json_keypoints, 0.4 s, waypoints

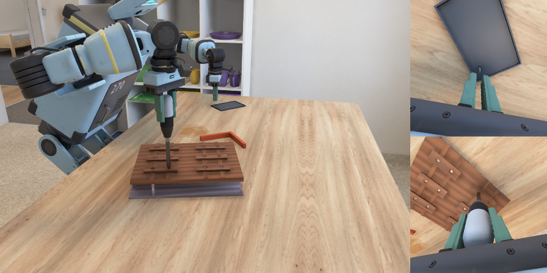R 452 -418 985, 0 0 -100, -34 -94 0, 36. L 397 391 805, 0 0 -100, 12 -99 0, 10. Base. Camera 779 -1251 1286, -24 89 -38, 97 25 -1
{"right": {"points": [452.1, -417.9, 1105.5, 461.1, -391.9, 985.4, 442.2, -444.6, 985.6]}, "left": {"points": [397.0, 390.7, 924.9, 398.7, 376.1, 804.8, 395.1, 406.2, 804.9]}, "base": [0.0, 0.0, 0.000]}

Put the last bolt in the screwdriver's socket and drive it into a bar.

{"right": {"points": [452.1, -417.9, 1095.8, 455.2, -408.6, 975.8, 448.2, -428.0, 975.9]}, "left": {"points": [396.9, 391.0, 924.8, 398.6, 376.2, 804.8, 395.0, 406.3, 804.9]}, "base": [-0.1, -0.1, 0.000]}
